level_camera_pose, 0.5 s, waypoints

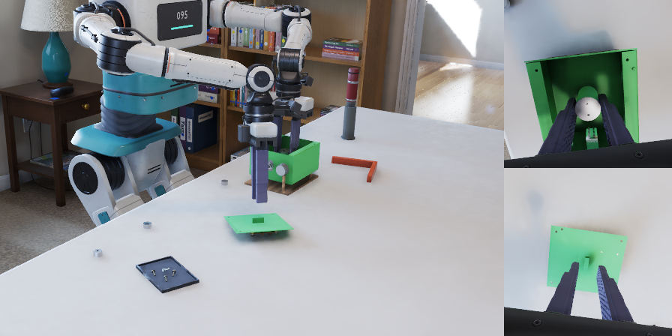R 34 538 1329, 4 99 -16, 22 -17 -96, 30. L 106 547 1636, 0 100 -1, 86 0 -51, 36. Camera 615, 1 34 94, 100 -3 0
R509635582504599484522483404030 L527637659500600499586500449036

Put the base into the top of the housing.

L526637659500600500586500449048
